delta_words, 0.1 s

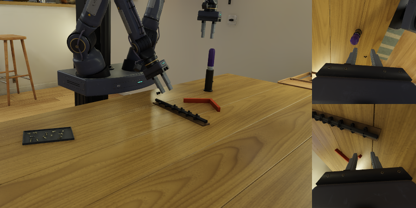R 61 335 1292, 53 84 -13, -64 49 59, 38. L 269 116 1567, -1 100 0, -84 -1 55, 38. Base. Camera 397, 1 30 95, 100 -5 0

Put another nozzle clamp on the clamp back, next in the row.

R left 3 down 1 away 14 tipaway 5 cw 7 tipright 1 L right 0 tipaway 0 B500500500
